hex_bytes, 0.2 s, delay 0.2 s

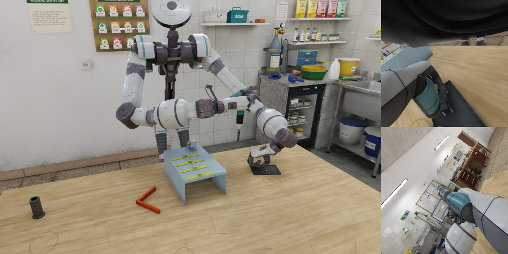R 289 331 1245, 62 -3 79, 79 -1 -62, 0, tips 86 116 98, 32 52 87, 7 52 86. L 360 744 1243, -3 99 10, 98 4 -18, 0, tips 24 -50 133, 28 -65 135, 9 -54 88. Base. Camera 752, 0 37 93, 100 1 0

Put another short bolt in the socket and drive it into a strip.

800800800800800800FFF8008008008008008008008008007FA7F7811800800800FFF800800800800800800800800800800800800
